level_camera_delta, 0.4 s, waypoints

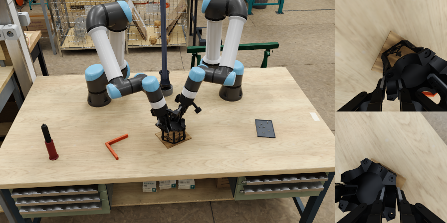R -10 1060 1243, 28 96 -3, -46 11 -88, 22. L 52 1071 1337, -32 94 -8, -47 -23 -85, 22. Camera 1168, -1 61 79, 100 1 0

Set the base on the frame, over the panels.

R500499500500500500491 L501501499500500500490
